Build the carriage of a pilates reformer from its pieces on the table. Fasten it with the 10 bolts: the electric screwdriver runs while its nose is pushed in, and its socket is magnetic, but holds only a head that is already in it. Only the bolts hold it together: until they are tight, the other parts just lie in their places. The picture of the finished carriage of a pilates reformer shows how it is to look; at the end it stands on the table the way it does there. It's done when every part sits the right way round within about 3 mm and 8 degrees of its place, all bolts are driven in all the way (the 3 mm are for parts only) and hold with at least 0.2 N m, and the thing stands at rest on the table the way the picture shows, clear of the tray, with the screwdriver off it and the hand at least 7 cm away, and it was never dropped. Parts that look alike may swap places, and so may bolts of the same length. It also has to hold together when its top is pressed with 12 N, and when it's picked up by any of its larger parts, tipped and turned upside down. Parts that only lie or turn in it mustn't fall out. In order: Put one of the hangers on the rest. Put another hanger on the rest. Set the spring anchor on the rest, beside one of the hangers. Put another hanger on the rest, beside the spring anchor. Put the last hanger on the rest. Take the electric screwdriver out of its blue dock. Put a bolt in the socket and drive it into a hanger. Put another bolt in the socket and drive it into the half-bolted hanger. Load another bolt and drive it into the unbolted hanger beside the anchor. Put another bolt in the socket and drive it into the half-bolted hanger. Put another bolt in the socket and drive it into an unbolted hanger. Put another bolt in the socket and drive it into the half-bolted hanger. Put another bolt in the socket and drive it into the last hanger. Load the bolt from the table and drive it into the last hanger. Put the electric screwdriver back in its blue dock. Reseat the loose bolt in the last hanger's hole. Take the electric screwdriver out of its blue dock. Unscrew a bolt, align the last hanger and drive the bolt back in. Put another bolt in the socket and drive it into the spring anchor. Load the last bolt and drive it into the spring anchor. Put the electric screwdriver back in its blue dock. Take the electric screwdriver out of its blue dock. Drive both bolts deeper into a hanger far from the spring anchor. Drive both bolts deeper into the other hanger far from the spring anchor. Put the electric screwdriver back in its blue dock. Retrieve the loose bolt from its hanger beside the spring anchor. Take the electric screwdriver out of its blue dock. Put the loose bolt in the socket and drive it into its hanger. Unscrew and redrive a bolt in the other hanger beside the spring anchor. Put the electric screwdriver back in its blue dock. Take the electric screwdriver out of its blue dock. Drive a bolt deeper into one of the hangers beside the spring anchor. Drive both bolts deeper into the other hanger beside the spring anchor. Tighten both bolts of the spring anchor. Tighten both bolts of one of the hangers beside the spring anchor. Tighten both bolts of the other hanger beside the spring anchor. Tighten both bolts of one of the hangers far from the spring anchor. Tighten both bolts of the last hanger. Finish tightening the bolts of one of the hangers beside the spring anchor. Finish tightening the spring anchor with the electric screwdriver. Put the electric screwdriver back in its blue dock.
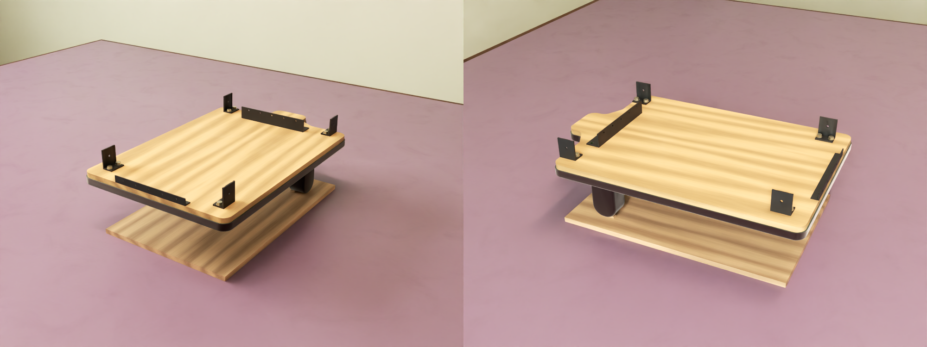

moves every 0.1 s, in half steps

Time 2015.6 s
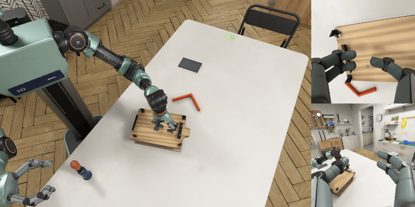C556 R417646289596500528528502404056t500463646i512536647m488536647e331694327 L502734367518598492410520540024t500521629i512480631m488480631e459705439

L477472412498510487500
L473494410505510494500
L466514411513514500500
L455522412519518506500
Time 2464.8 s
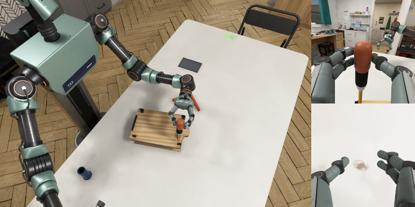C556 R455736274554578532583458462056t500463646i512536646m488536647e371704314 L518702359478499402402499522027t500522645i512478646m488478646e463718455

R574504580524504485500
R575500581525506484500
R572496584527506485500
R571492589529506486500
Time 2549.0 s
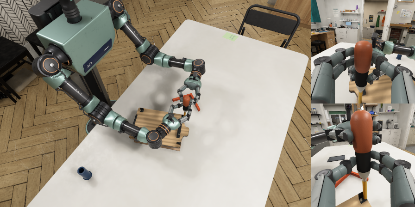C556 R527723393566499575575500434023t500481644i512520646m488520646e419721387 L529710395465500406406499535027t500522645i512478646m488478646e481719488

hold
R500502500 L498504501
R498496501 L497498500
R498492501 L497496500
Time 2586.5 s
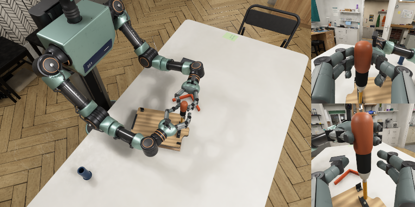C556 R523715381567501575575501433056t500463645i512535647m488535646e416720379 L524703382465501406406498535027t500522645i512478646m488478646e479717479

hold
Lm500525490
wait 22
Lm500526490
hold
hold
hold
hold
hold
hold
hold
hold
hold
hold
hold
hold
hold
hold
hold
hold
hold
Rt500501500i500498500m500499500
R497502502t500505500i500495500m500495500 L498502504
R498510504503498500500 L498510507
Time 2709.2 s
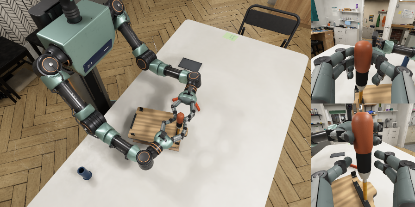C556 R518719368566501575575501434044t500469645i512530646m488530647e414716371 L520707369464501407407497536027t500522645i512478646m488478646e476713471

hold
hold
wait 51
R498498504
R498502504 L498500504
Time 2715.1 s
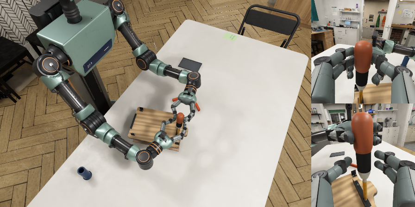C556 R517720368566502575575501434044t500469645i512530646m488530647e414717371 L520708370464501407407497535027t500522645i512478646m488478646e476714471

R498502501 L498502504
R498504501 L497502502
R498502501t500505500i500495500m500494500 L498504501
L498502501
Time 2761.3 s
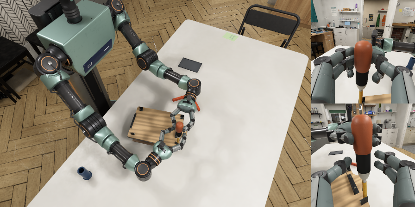C556 R516719356566501575575499434044t500469645i512530646m488530646e417708363 L518708358464501407407500536027t500522645i512478646m488478646e478706464

R500500503 L500498503
L497498502
R498500504 L498500504
R497504502 L498502504
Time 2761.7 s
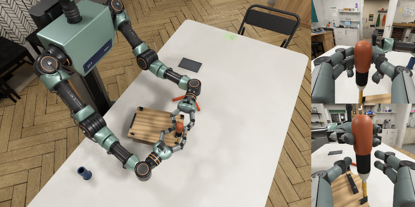C556 R516720356567501575575498433044t500469645i512530646m488530646e417708363 L518708358464501407407500536027t500522645i512478646m488478646e478706464

R497504502t500504500i500496500m500495500 L498502504
R497502502 L497502502
R498500504t500504500i500496500
Rt500504500i500496500m500495500
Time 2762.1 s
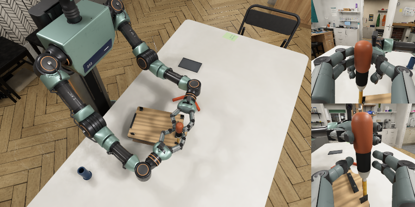C556 R516721356567501575575498434036t500473645i512526646m488525646e417708363 L518709358464501407407500536027t500522645i512478646m488478646e478706464

R500498503t500504500i500496500m500495500
Rt500504500i500496500
Rt500504500i500496500m500495500
Rt500504500i500496500m500500501
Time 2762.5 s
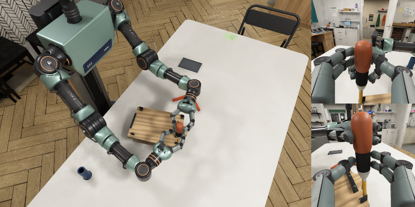C556 R516721356567501575575498433027t500478645i512522646m488521647e418708363 L518709358464501407407500536027t500522645i512478646m488478646e478706464

Rt500504500i500496500m500501500
Rt500506498i500495499m500493498 L500502503
Rt500519493i500485495m500482494
Rt500529485i500476490m500474489
Rt500531483i500474489m500473488
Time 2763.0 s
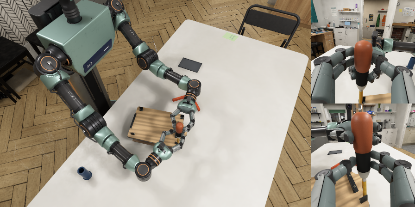C556 R516721356567501575575498433023t500480645i512521646m488520647e418708363 L518709358464501407407500536027t500522645i512478646m488478646e479706464

Rt500532483i500473489m500472488
hold
Rt500531484
hold
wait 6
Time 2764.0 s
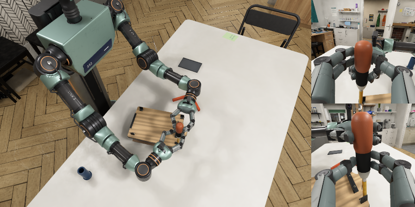C556 R516721356567501575575498433023t500481644i512520646m488520646e418708363 L518709358464501407407500536027t500522645i512478646m488478646e479706464

hold
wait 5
Ri500473488
hold
hold
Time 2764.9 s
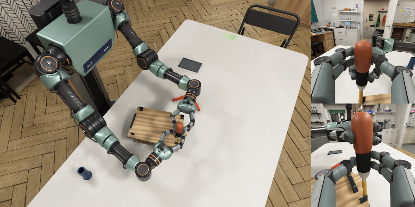C556 R516721356567501575575498433023t500481644i512520646m488520646e418708363 L518709358464501407407500536027t500522645i512478646m488478646e478706464

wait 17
Rt500530484
hold
hold
hold
hold
hold
hold
hold
hold
hold
hold
hold
hold
R497498502 L498502504
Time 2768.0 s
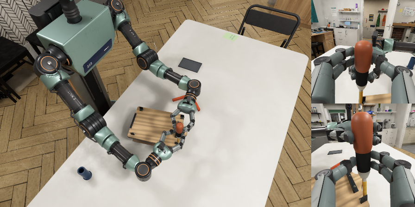C556 R516721356567501575575498433023t500481644i512520646m488520646e418708363 L518709358464501407407500536027t500522645i512478646m488478646e478706464

R497502502 L498506504
R495506504 L498510504
R497510502 L499512506
R497510502 L499514506
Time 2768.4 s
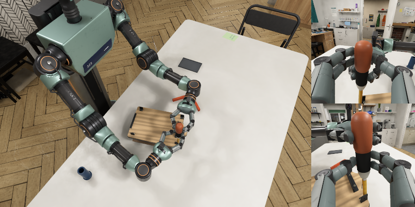C556 R516722356567500575575498433023t500481644i512520646m488520646e418708363 L518710358465501407407500535027t500522645i512478646m488478646e479706464

hold
R497504502
hold
R498502501
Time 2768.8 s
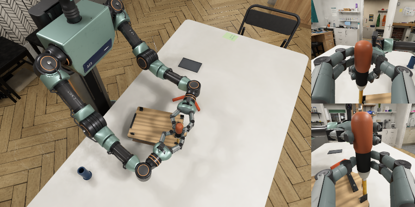C556 R516723356567500575575498433023t500481644i512520646m488520646e418708363 L518711358464501407407500536027t500522645i512478646m488478646e479706464

hold
hold
hold
R498498501
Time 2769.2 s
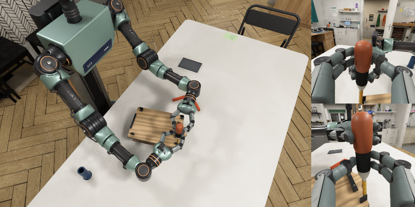C556 R516723356567501575575498433023t500481644i512520646m488520646e418707363 L518711358464501407407500536027t500522645i512478646m488478646e479706464

R497494502 L498496504
R497488502 L498492504
R497488502 L498492504
R497488502 L500492503
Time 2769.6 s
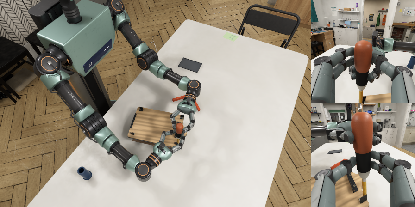C556 R516722356567501575575499433023t500481644i512520646m488520646e417708363 L518710358464501407407500536027t500522645i512478646m488478646e478706464

hold
hold
hold
R497492502 L498496504
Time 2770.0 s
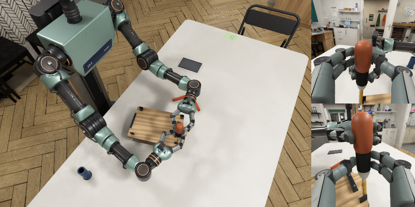C556 R516722356567501574574499433023t500481644i512520646m488520646e417708364 L518710358464501407407500536027t500522645i512478646m488478646e478706464

hold
hold
hold
hold
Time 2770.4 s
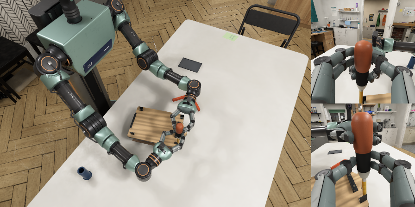C556 R516722356567501575575499433023t500481644i512520646m488520646e417708363 L518710358464501407407500536027t500522645i512478646m488478646e478706464

R497494502500498500500t500523489i500479491m500478491 L498496507500500500500m500525490
R498494501500492500500t500508497i500492498m500492498 L496496505500494500500
R498492501500488500500t500499500i500501500m500501500 L496496505500488500500
R497492502500490500500t500499500i500502500m500502500 L496496505
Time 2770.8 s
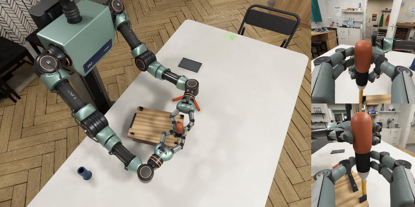C556 R516722355562501578578499438026t500478645i512521646m488521647e421703362 L518710358470501405405499530027t500522645i512478646m488478646e476709465

R496492505t500498500i500504500m500504500
R496494505t500497500i500504500m500504500
Rt500492500i500507500m500508500 L498494504
R498496504500500500500i500506500
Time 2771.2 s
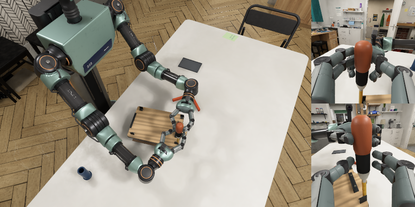C556 R516721355562501579579499438037t500472645i512527646m488527647e422701361 L518709358470501405405499530027t500522645i512478646m488478646e475710465

hold
R496494505 L497492502
R496494505
R495492504 L497490502
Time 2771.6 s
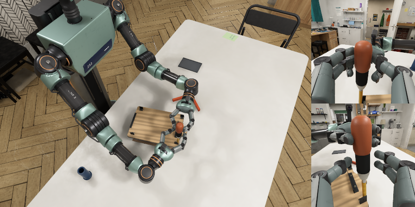C556 R517720355562500579579499438044t500469645i512530646m488530647e422701361 L518709358470502405405499530027t500522645i512478646m488478646e475710465

L497488502
R495492504499504498500 L498486504499502498500
R496490505500506500500 L498488504499506498500
R496490505500508500500 L500490503500508500500
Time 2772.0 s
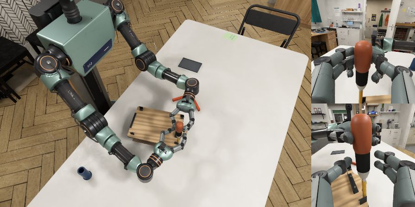C556 R516719355564501577577499436044t500469645i512530646m488530647e420704362 L518708358467501406406500533027t500522645i512478646m488478646e476709465

R496490505500508500500 L501490502498508501500
R498494504500506500500
L498496504500502500500
hold
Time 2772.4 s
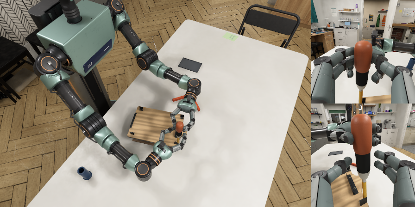C556 R516719355566501575575499434044t500469645i512530646m488530647e417708363 L518707358464501407407500536027t500522645i512478646m488478646e478706464

hold
hold
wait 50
R494498505 L494496505
R486498508 L488498507
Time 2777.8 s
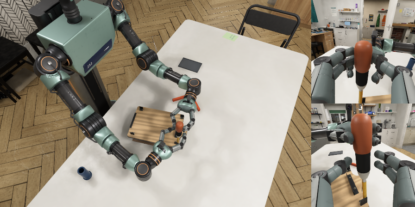C556 R516719356566501575575499434044t500469645i512530646m488530647e417708363 L518707358464501407407500536027t500522645i512478646m488478646e478706464

R482498509 L483500507
R480500510 L482500509
R483500507 L485498506
R491502504 L491498504t500468485
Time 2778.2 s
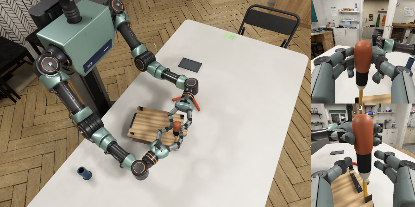C556 R513719357566501575575499434044t500469645i512530646m488530647e413712364 L515708359464501407407500536027t500522645i512478646m488478646e475710465

L495500504
R500502503
R500504503 L498502504m500526489
R500504503i500499500m500499500 L498502504
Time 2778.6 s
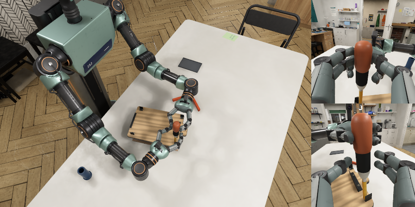C556 R513720357566500575575499434044t500469645i512530646m488530647e413712364 L515709359464501407407500536027t500522645i512478646m488478646e475710465

R500502503t500504500i500495500m500495500
L497500502
R498500504t500504500i500495500m500495500
Rt500504500i500495500m500495500
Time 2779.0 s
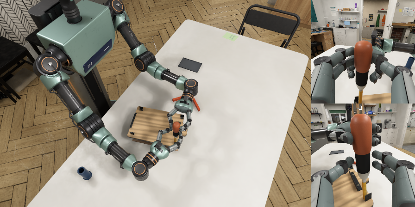C556 R513721357566501575575499434035t500473645i512525646m488525647e414712364 L515709359464501407407500536027t500522645i512478646m488478646e475710465

Rt500504500i500495500m500495500 L500496503
Rt500504501i500495500m500495500
Rt500504501i500495500m500495500
Rt500504500i500501500m500499500 L498496504t500468484
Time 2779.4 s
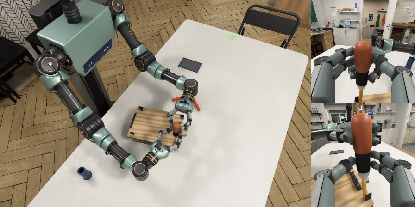C556 R513721357566501575575499434027t500477646i512521647m488521647e414712364 L515709359464501407407500536027t500522645i512478646m488478646e475710465

Rt500501500i500499500m500498500
Rt500514495i500488496m500488496
Rt500526488i500478491m500478491
Rt500533482i500472488m500472487
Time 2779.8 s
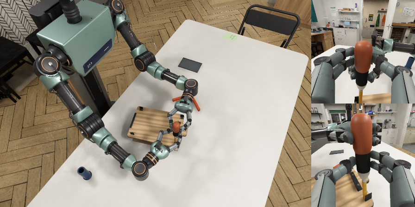C556 R513721357566501575575499434023t500480645i512520646m488520647e414712364 L515709359464501407407500536027t500522645i512478646m488478646e475710465

hold
hold
hold
hold
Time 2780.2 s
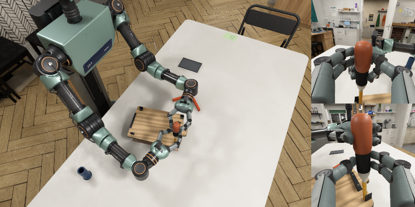C556 R513721357566500575575499434023t500480645i512520646m488520646e414712364 L515709359464501407407500536027t500522645i512478646m488478646e475710465

hold
hold
hold
hold
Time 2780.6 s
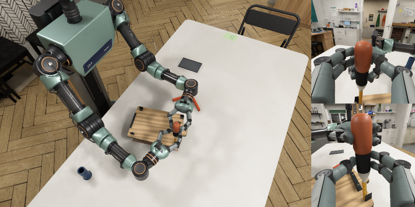C556 R513721357566500575575499434023t500480645i512520646m488520646e414712364 L515709359464501407407500536027t500522645i512478646m488478646e475710465

hold
hold
hold
hold
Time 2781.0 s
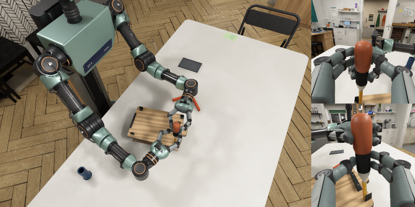C556 R513721357566500575575499434023t500480645i512520646m488520646e414712364 L515709359464501407407500536027t500522645i512478646m488478646e475710465

Ri500473488
hold
hold
hold
